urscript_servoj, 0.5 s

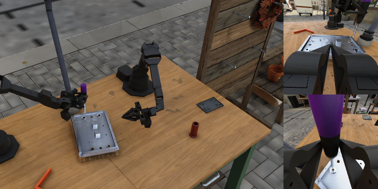R joints 64 1 120 96 39 65, 152 4 960, -25 90 -35, 96 27 0, 31. L joints 24 27 103 80 84 51, 358 120 900, -42 -88 -20, -90 43 0, 2. Camera 1455 -764 2194, -58 52 -63, 63 77 7
servoj([1.1155, 0.0231, 2.0941, 1.6805, 0.6730, 1.1277]) # right
rq_move(135) # right
servoj([0.4174, 0.4631, 1.7901, 1.3954, 1.4654, 0.8903]) # left
rq_move(249) # left

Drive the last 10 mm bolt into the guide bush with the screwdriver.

servoj([1.1060, 0.0232, 2.0481, 1.6371, 0.6686, 1.1928]) # right
rq_move(174) # right
servoj([0.4182, 0.4471, 1.8319, 1.4249, 1.4220, 0.8858]) # left
rq_move(255) # left
